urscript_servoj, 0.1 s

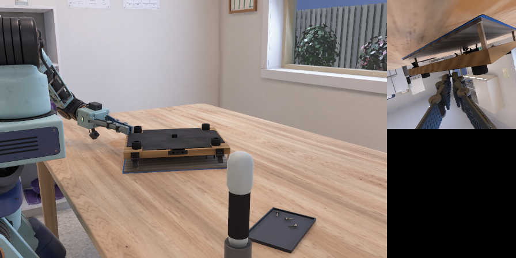R joints -83 83 -26 67 -28 94 -38, 370 298 81, 45 -88 -16, 89 45 0, 6. Torso joints 349. Base. Camera -43 -867 375, 48 84 -24, 87 -50 -1
servoj([-1.4485, 1.4406, -0.4487, 1.1625, -0.4900, 1.6393, -0.6591])
rq_move(244)
set_torso([0.349])
set_base([0.000, 0.000, 0.0000])

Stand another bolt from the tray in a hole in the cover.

servoj([-1.4486, 1.4446, -0.4478, 1.1603, -0.4901, 1.6374, -0.6558])
rq_move(255)
set_base([0.000, 0.000, -0.0001])
